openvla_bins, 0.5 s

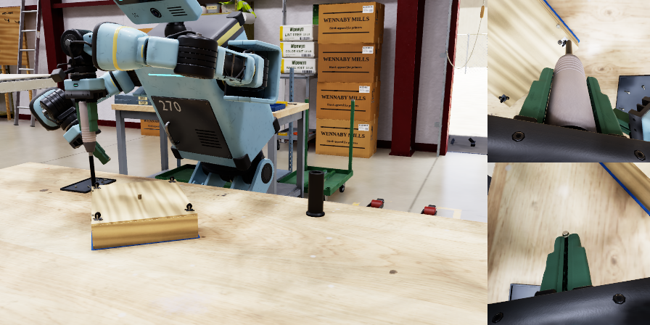R -407 -10 1435, 64 76 8, -16 23 -96, 2. L -400 -93 1263, 4 98 18, -78 -8 62, 34. Base. Camera 1168, -1 -97 -22

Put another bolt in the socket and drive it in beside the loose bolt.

140 121 108 119 133 85 0 128 128 128 128 128 128 1 128 128 128
